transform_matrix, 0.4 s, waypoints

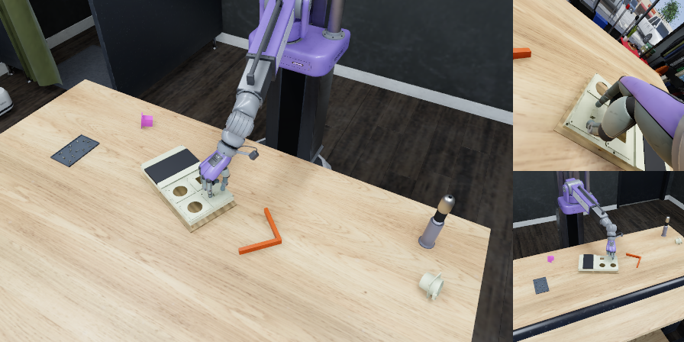R 723 104 65, 0 1 -100, 92 -38 0, 14, tips 15 24 122, 15 71 123, 6 36 87, -9 32 78, -18 32 70. Base. Camera 1425 619 1021, -62 -33 -71, -48 88 1
matrix: 0.383 0.924 -0.002 0.723 0.924 -0.383 0.008 0.104 0.006 -0.004 -1.000 0.065; gripper: 0.014; thumb: 0.015 0.024 0.122; index: 0.015 0.071 0.123; middle: 0.006 0.036 0.087; ring: -0.009 0.032 0.078; little: -0.018 0.032 0.070
base: 0.000 0.000 0.000

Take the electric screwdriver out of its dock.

matrix: 0.383 0.924 -0.002 0.723 0.924 -0.383 0.008 0.104 0.006 -0.004 -1.000 0.093; gripper: 0.015; thumb: 0.016 0.024 0.122; index: 0.015 0.072 0.123; little: -0.018 0.032 0.071
